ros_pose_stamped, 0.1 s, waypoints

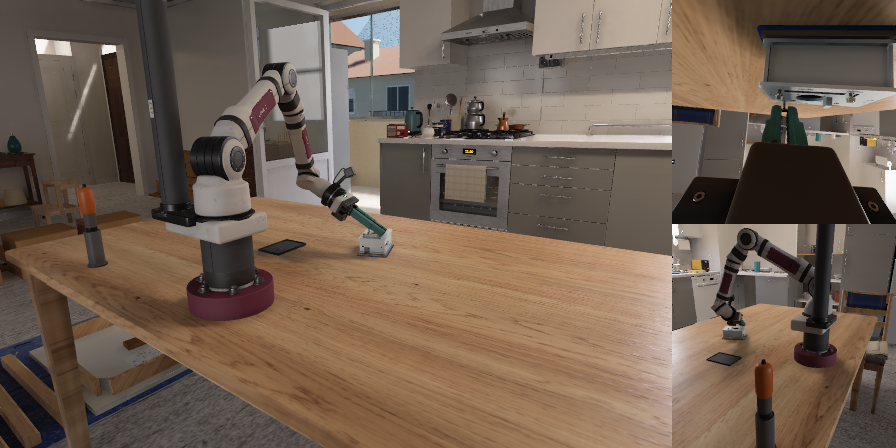R 420 -80 66, 21 -82 -53, 97 24 0, 6. Camera -507 -701 372, 74 62 -25, 63 -77 -3
pose: {position: {x: 0.4203, y: -0.0798, z: 0.0664}, orientation: {x: 0.540, y: 0.689, z: -0.298, w: 0.382}}
gripper: {position: 0.0062}

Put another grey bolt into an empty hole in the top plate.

pose: {position: {x: 0.4202, y: -0.0825, z: 0.0644}, orientation: {x: 0.539, y: 0.690, z: -0.299, w: 0.381}}
gripper: {position: 0.0004}
